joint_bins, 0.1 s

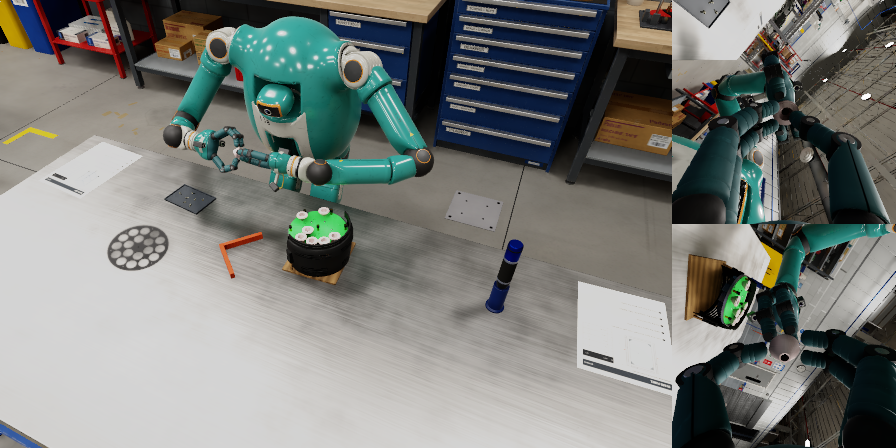R joints 26 33 -17 119 109 -55 -88, 365 -1 241, 0 100 0, -50 1 87, 32, tips 0 -25 129, 12 24 131, -12 24 130. L joints 32 54 -35 121 -43 31 -36, 363 12 240, 7 -100 4, 69 8 72, 11, tips 0 15 146, 12 -13 147, -12 -13 146. Torso joints 463. Base. Camera 1307 725 1007, -68 -30 -67, -40 91 -1

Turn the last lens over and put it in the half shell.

127 129 129 128 129 127 127 65 128 128 128 128 128 128 128 128 128 127 129 129 128 129 129 127 0 128 128 128 128 128 128 128 128 128 128 128 128 128
